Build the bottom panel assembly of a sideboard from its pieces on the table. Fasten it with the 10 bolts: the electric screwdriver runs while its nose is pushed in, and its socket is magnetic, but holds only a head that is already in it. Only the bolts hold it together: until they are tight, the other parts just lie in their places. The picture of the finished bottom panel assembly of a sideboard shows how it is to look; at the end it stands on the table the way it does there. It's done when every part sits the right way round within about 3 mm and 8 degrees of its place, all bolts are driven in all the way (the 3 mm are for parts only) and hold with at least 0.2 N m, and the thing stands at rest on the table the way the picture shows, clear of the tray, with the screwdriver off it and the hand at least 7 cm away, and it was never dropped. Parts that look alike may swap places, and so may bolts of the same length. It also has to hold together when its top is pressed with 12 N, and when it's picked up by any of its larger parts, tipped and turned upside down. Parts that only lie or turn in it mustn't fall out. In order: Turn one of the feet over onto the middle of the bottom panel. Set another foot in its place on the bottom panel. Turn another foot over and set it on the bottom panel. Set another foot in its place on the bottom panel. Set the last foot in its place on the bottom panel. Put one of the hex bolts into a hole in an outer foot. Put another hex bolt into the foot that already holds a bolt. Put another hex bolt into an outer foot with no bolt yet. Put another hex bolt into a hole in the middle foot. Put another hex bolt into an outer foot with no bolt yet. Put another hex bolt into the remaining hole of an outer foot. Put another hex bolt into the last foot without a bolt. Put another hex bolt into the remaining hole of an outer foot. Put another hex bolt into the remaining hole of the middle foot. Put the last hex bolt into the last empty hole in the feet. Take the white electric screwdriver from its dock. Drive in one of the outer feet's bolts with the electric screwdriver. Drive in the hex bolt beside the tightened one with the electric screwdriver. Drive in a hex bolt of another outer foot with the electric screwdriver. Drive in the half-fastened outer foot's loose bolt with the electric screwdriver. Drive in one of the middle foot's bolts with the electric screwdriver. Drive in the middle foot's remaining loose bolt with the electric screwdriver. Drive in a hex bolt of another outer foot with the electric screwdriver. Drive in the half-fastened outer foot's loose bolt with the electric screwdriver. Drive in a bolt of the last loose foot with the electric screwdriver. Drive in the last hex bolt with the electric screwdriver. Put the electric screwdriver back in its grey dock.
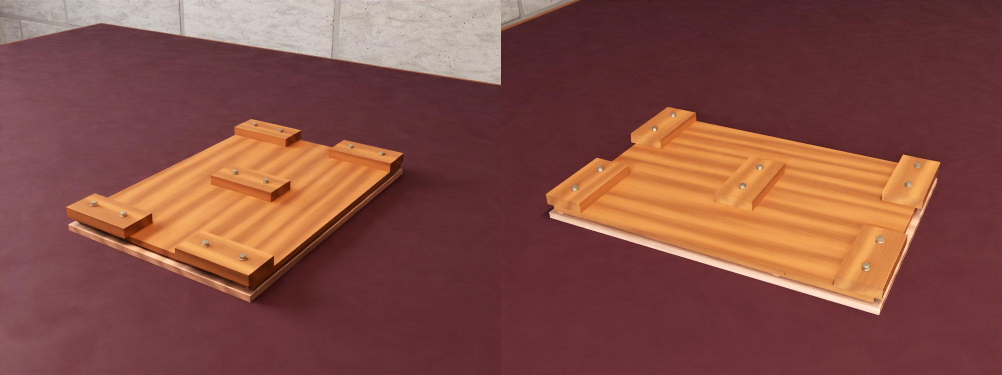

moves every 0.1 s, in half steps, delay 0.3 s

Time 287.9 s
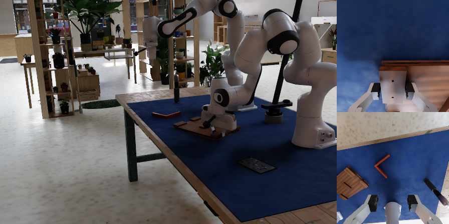C515 R474576804500600500484500599050e589493822 L562651681498600502430497571038e615522614

hold
L500500500500500500494
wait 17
L500496500
L500490500
L500484500500496500500
L500480500500490500500
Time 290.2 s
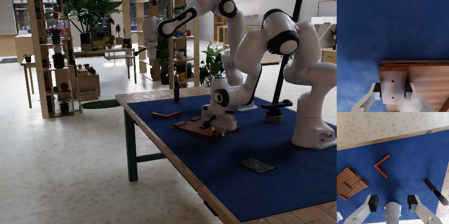C515 R474576804500600500484500599050e589493822 L562651681498600502430497572036e615522614

L497478501500480500500
L497478503501470498500e513486504
L494482505501458498500
L494488505501448498500
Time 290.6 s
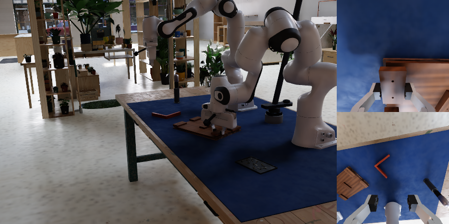C515 R474576804500600500484500599050e589493822 L562648681498600502428497569036e617519615

L494494505501442498500
L494496505500440500500
L496498505500440500500e497492516
L496496505501440498500
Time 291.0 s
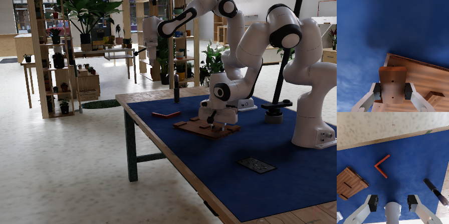C515 R474576804500600500484500599050e589493822 L561645682499600502411498545036e619516617

L496496505503440499500
L494496506500440500500
L494498505500438500500
L494498506501438498500
